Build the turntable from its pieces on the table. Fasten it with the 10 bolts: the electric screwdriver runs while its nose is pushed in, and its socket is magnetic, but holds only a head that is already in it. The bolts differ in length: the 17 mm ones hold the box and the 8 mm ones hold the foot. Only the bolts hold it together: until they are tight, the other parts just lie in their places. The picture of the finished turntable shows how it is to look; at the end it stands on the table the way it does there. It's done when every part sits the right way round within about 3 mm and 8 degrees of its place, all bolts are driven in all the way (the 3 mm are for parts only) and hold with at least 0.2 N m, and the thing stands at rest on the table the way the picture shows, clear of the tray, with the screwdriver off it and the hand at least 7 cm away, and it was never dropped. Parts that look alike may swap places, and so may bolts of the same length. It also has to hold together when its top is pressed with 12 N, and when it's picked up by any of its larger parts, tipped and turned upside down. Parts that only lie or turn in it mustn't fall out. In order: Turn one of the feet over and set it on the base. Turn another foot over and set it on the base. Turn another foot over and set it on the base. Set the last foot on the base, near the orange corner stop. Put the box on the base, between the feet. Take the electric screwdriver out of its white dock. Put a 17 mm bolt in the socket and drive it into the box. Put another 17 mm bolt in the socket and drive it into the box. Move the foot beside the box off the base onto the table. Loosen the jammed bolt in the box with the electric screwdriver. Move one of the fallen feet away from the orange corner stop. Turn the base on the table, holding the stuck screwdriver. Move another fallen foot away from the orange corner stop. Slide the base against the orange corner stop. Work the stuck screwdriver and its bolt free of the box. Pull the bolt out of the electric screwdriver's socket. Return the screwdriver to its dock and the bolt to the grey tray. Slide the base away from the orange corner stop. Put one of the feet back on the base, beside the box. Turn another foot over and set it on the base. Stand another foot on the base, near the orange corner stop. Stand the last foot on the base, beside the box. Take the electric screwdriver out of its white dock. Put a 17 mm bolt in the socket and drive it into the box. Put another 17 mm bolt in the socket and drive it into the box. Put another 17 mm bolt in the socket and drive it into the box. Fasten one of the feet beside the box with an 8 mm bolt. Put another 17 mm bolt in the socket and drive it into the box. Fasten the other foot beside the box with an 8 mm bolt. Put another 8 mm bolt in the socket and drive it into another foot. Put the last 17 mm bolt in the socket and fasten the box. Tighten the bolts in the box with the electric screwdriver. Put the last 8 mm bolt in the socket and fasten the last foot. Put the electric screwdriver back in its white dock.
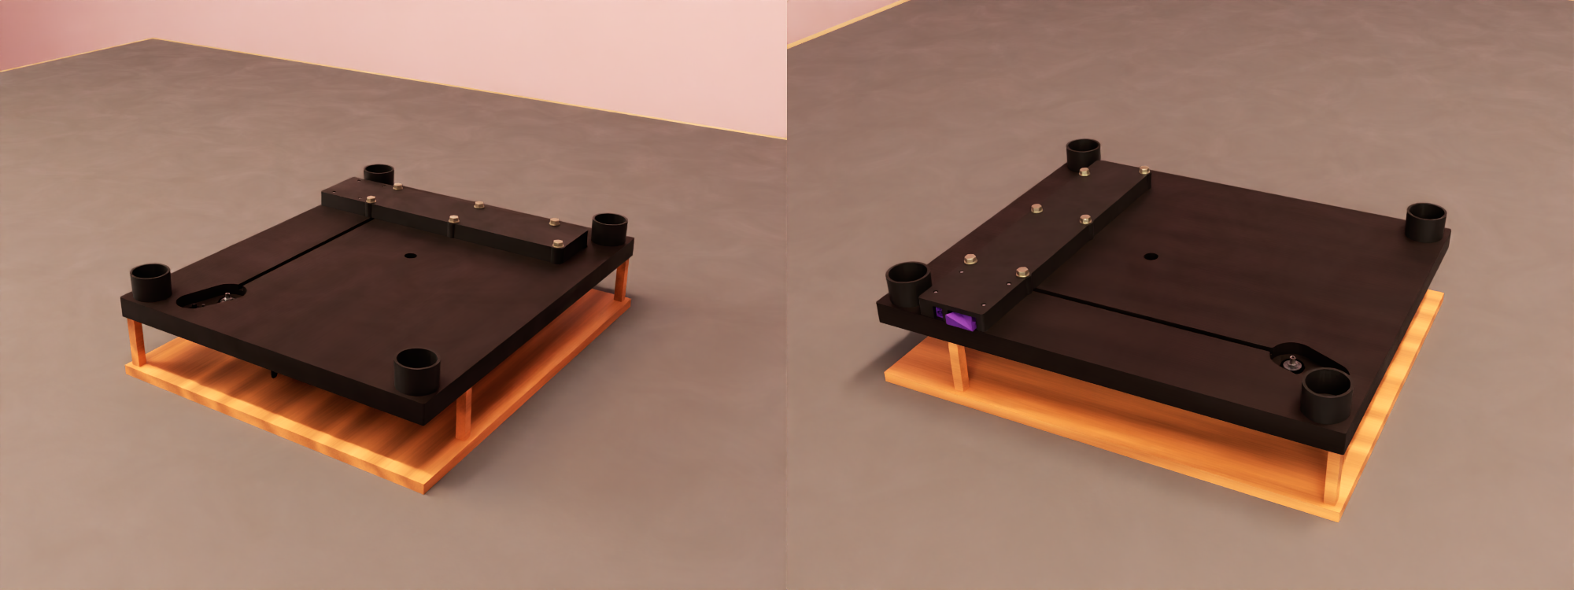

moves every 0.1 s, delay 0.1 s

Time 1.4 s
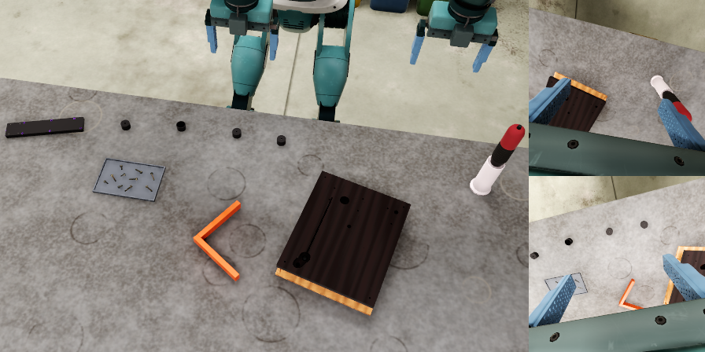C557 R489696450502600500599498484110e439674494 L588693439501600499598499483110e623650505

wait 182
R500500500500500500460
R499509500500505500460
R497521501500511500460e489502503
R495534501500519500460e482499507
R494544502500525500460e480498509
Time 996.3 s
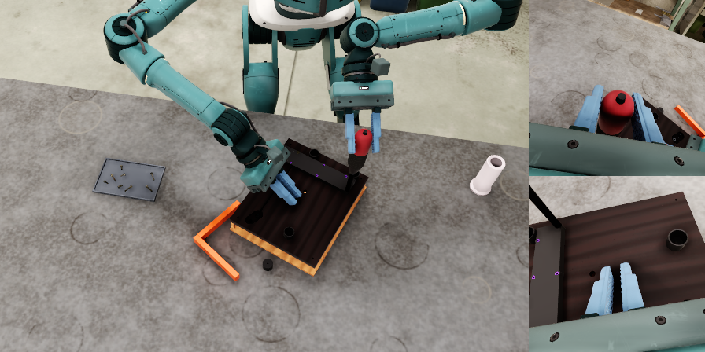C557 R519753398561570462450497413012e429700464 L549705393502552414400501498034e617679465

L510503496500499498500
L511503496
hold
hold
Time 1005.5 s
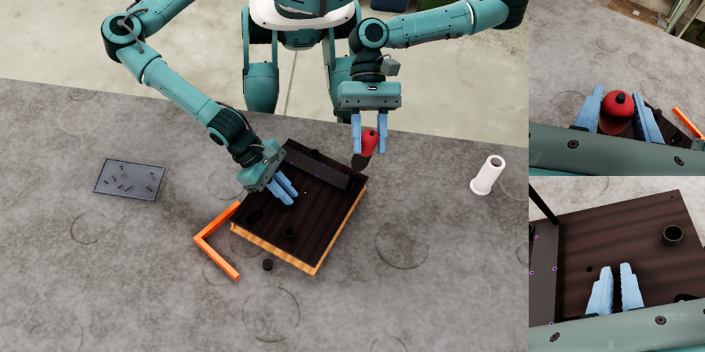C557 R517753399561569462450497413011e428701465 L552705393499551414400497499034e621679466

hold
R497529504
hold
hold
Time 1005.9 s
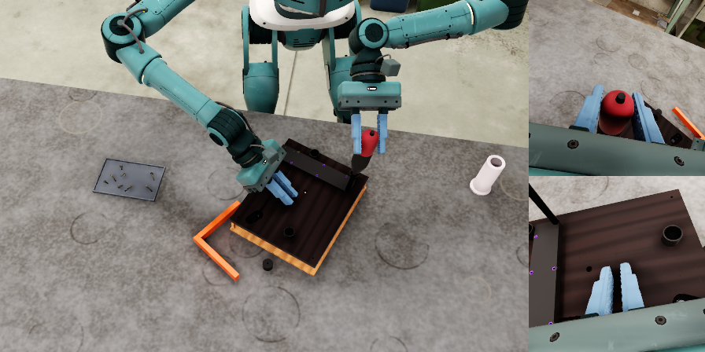C557 R517753398561569462450497413011e427701465 L552705393499551414400496499034e621679466

hold
hold
hold
hold
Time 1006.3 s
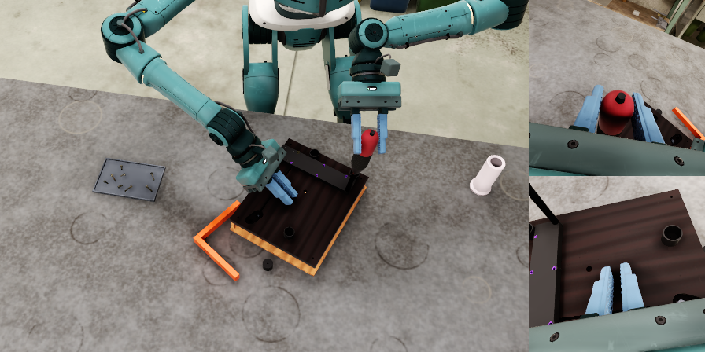C557 R517753398561569462450497413011e427701465 L552705393499551414400496499034e621679466

hold
hold
L512503495
R497528503 L511503497499498497500
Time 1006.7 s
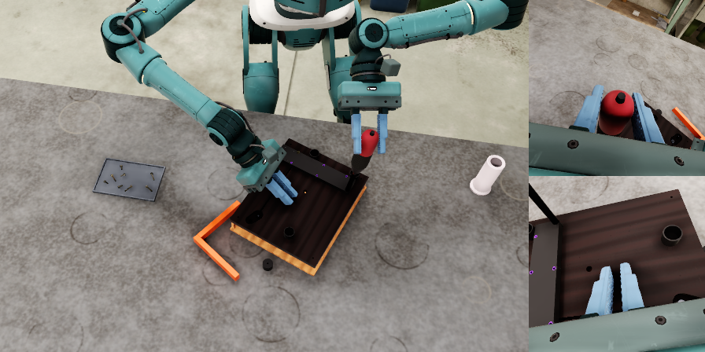C557 R517753398561569462450497413011e427701465 L552705393499551414400496499034e621679466

L511502498
R496528504 L511502498499498498500
L511502498499498498500
R497527504
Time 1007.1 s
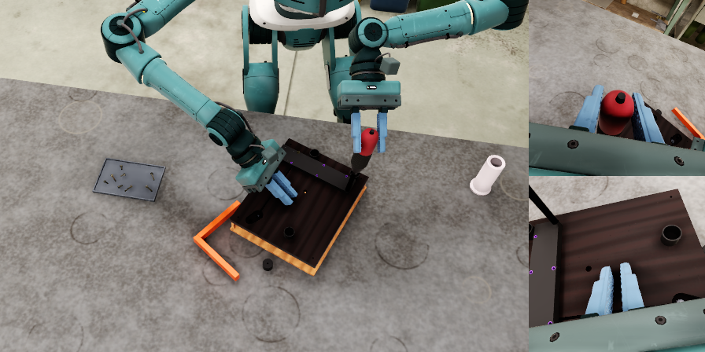C557 R516753398561569462450497413011e427701465 L552705394499549413400496499034e622680467

R497527504
L510502497
hold
hold
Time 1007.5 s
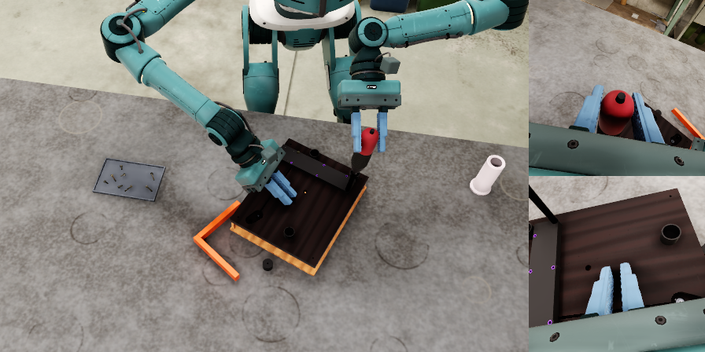C557 R516753398561570462450497413011e427701465 L552705394499549413400496499034e622680467

hold
hold
hold
hold
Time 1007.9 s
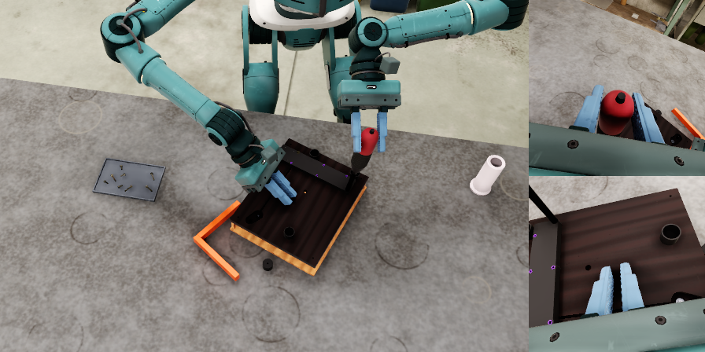C557 R516753398561570462450497413011e427701465 L552705394500549413400496499034e622680467

hold
hold
hold
hold
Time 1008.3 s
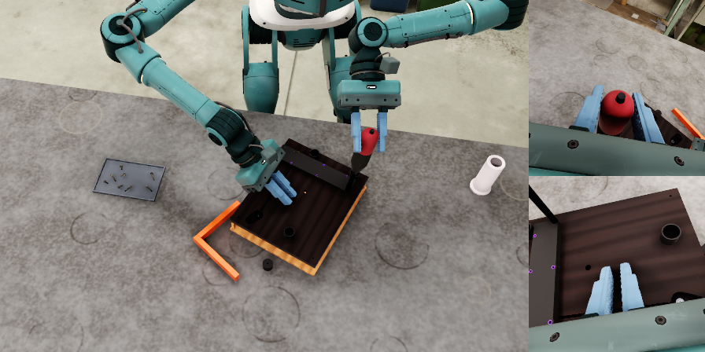C557 R516753398561570462450497413011e427701465 L552705394499549413400496499034e622680467

R497527504 L510502498
L510502499499498498500
R496527504 L510502500
L510502500499498498500
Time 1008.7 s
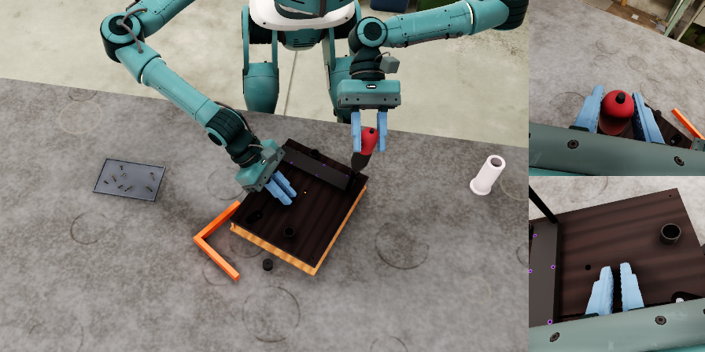C557 R516753398561570462450497413011e427701465 L552705394500548413400496499034e622680467

R497528503
Re505502496
hold
hold
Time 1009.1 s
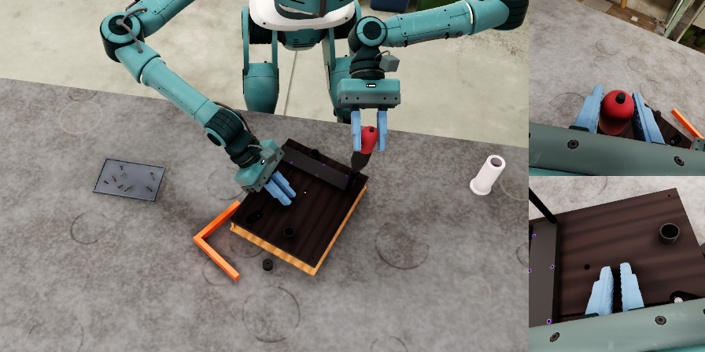C557 R516753398561569462450497413012e427700465 L552705395500547412400496498034e622680467

hold
hold
hold
hold
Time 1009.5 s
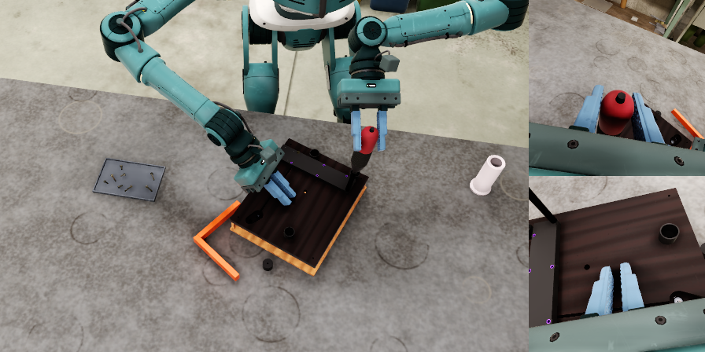C557 R516753398561570462450497413012e427700465 L552705395500547412400496498034e622680467

hold
hold
hold
hold
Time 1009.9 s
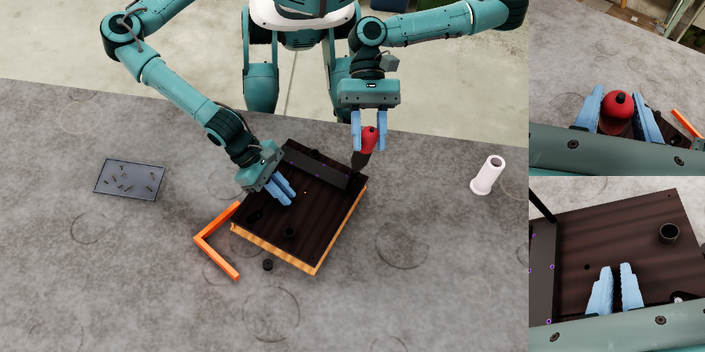C557 R516753398561570462450497413012e427700465 L552705395500547412400496499034e622680467

hold
R497528504
hold
L510502499500498498500
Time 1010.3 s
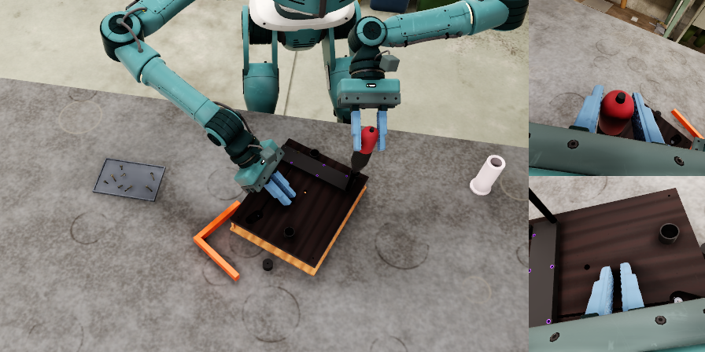C557 R516753398561569462450497413012e427700465 L552705395500547412400496498034e622680467

R496528504
hold
L510502498500498498500
hold
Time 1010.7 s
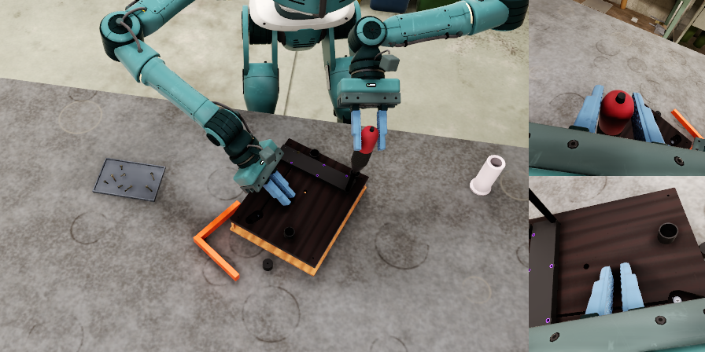C557 R515753398561569462450497413011e427700465 L552705395500547412400496498034e622680467

hold
hold
hold
hold
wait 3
